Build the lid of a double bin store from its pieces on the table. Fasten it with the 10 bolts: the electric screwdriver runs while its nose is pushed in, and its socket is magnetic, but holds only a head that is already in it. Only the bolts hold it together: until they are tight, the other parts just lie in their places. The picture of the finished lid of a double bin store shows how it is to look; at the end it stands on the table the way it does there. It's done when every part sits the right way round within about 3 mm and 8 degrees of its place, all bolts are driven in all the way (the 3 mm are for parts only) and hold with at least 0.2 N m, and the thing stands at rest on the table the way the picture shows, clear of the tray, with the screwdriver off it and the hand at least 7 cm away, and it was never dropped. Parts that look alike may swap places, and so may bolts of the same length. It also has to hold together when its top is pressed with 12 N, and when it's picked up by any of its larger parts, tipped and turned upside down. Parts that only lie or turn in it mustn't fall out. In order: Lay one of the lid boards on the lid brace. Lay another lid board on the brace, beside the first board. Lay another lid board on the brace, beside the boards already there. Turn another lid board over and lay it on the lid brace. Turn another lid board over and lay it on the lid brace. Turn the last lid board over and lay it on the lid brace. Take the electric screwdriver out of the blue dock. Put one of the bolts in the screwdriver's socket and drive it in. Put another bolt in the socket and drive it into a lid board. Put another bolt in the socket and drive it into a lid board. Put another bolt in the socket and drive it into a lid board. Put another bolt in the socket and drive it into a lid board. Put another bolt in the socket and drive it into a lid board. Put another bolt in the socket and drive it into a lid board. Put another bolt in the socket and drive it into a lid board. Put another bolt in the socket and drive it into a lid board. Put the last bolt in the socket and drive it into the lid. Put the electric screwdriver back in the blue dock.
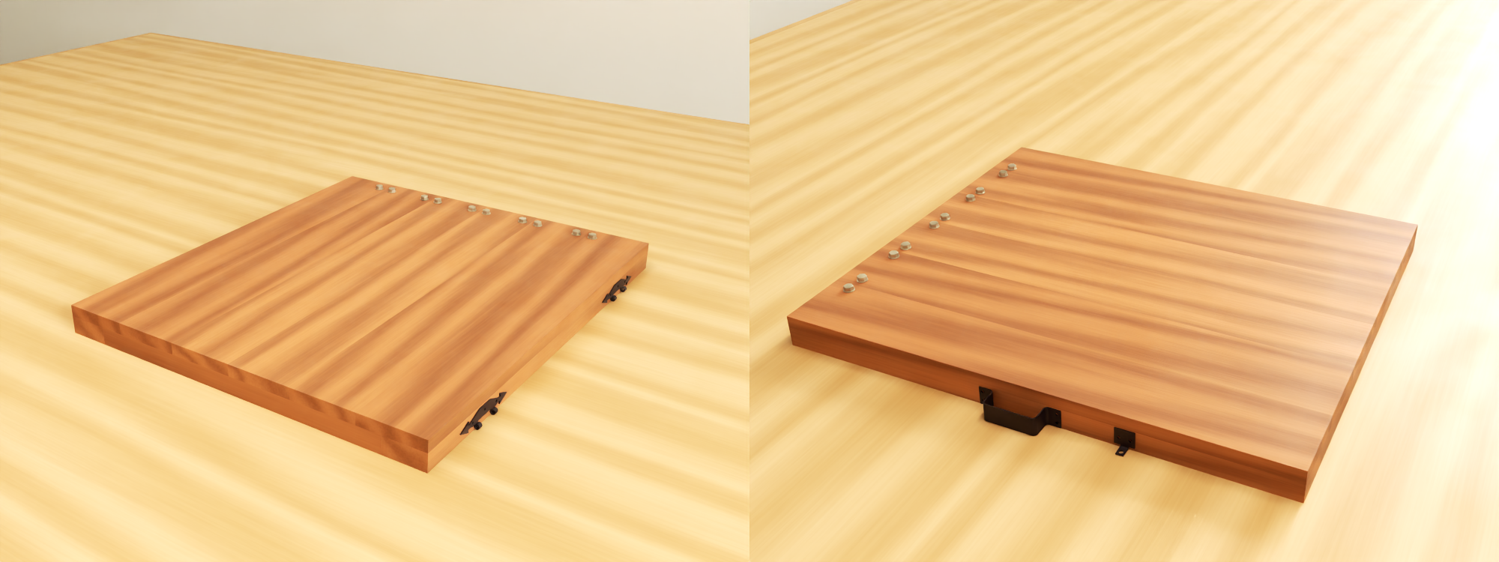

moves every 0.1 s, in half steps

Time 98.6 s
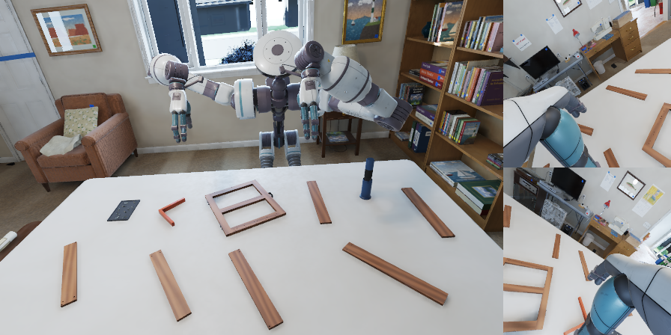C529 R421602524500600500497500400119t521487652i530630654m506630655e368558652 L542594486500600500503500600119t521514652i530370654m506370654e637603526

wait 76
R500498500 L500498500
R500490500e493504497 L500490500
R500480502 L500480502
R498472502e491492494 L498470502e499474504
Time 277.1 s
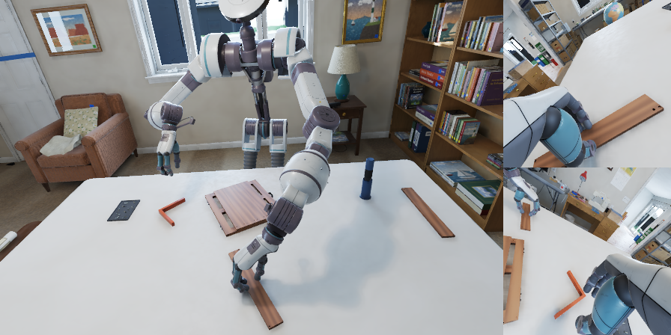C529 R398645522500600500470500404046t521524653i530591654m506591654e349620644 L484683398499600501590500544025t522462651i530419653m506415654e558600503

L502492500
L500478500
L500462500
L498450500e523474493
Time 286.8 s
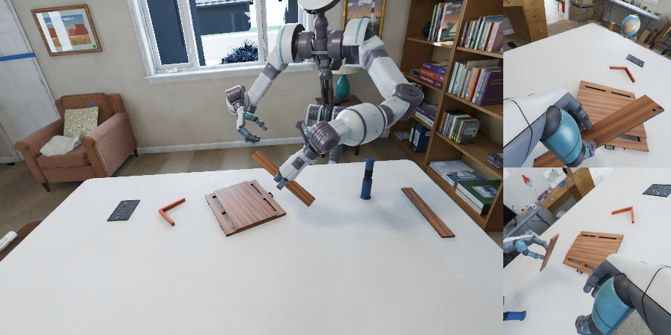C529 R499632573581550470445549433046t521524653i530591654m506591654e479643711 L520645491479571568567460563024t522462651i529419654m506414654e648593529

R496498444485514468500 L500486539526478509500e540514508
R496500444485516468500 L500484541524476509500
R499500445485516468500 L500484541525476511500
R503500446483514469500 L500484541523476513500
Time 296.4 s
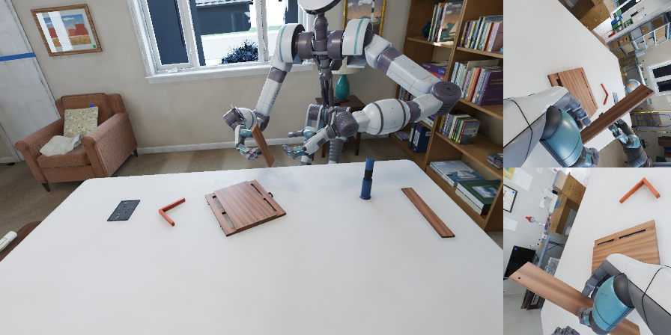C529 R497632534583514446449557436024t522538652i530581653m506585654e497654683 L532629535419514557540443572047t521476653i529409655m506409654e699598548

R450518468518500529500 L547500531480514474500
R454520465520500528500 L547500529478516474500
R455520462520500528500 L547502529478516472500
R459520460519500531500 L549502528476514472500e520458496
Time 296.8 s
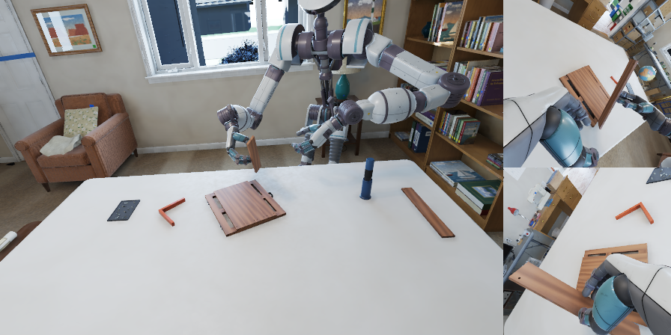C529 R486638526578538450438554443024t521538652i530580653m506586654e486646673 L543631542430538560537447576047t521476653i529409655m506409654e705589548

R459522462519500531500 L549502528476514474500
R459520462518500529500 L550502526476516474500
R459522462520500528500 L550506526476516474500
R461524461521502530500 L550506524474516475500
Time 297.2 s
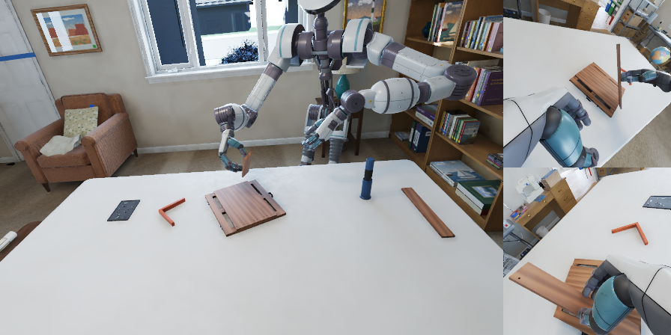C529 R477644518568560458427547450024t521538652i530580653m506586654e479638662 L555633548446561557535455582047t521476653i529409655m506409654e710582548

R463524461519502531500 L550506522475516477500
R463524461518500529500 L551506518473514477500
R465524460518500529500 L552508512473514479500
R467526458519500531500 L550512504473514479500
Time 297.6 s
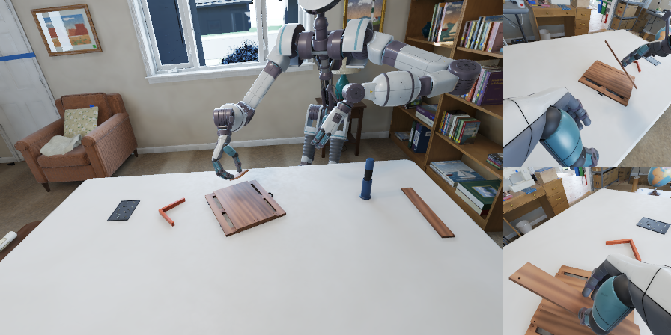C529 R468650510553579468418537456024t521538652i530580653m506586654e476630650 L567635551463580548537466586046t521476653i529409655m506409654e713577550

R467530458519500531500 L546514496473516479500
R467532458519500531500 L542516485471516480500
R469534458518500529500 L535516472471514480500
R471536457518500529500 L525516464472514481500
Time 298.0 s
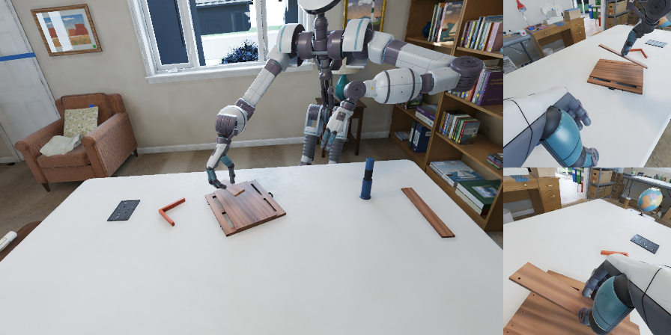C529 R459658501534592480412524460024t521538652i530580653m506586654e477622637 L577639547480593532543478588046t521476653i529409655m506409654e715575551

R473538459518500529500 L516516458470514482500e488500490
R473540461517500531500 L509516453470514484500
R474540465516500529500 L502514451470512486500
R480548472515500523500 L497514449475510487500
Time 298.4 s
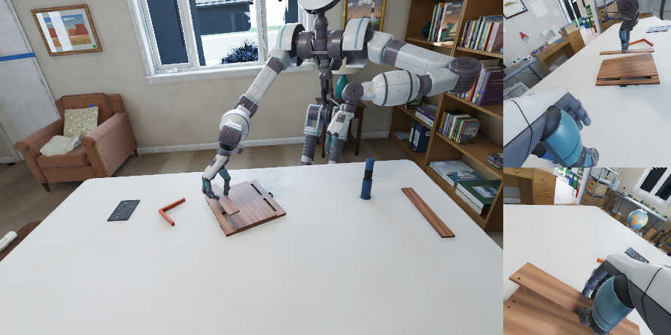C529 R452667493514599494408511462024t521538652i530580653m506586654e482613623 L580643536494599512550492586046t521476653i529409655m506408654e712576549

R484544475510500520500 L496510452479508490500
R488538480507498515500 L496508460484506493500
R493530487504500509500 L498506470
R498520492 L498504480496502499500
